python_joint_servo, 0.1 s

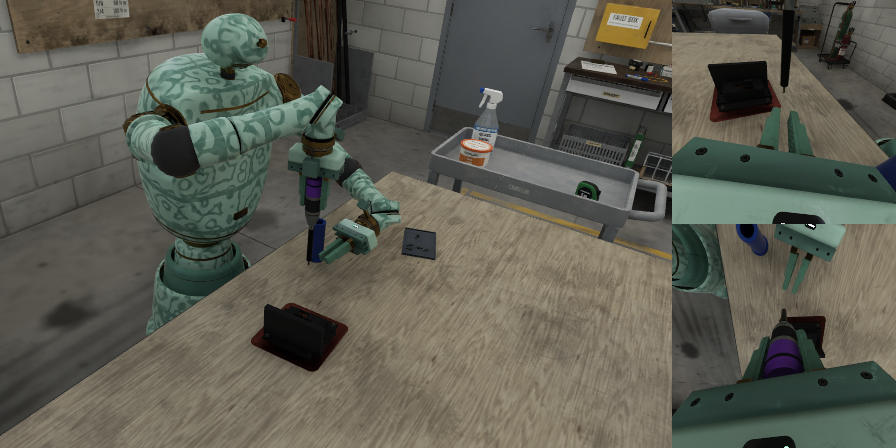R joints 122 34 -88 101 150 -123 5, 497 -141 262, -1 0 -100, 96 27 -1, 35. L joints 59 14 -52 76 132 -78 119, 510 -83 89, -25 -92 -29, -94 31 -16, 13. Torso joints 217. Base. Camera 1030 -970 784, -43 75 -50, 84 53 9
right.servo_j([2.121, 0.596, -1.538, 1.760, 2.610, -2.143, 0.084])
right.gripper.move(0.035)
left.servo_j([1.037, 0.238, -0.900, 1.320, 2.305, -1.361, 2.083])
left.gripper.move(0.013)
torso.move(0.217)
base.move(0.000, 0.000, 0.000)

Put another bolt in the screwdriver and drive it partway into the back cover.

right.servo_j([2.140, 0.606, -1.548, 1.752, 2.626, -2.148, 0.104])
right.gripper.move(0.025)
left.servo_j([1.058, 0.300, -0.879, 1.359, 2.269, -1.463, 1.904])
left.gripper.move(0.008)
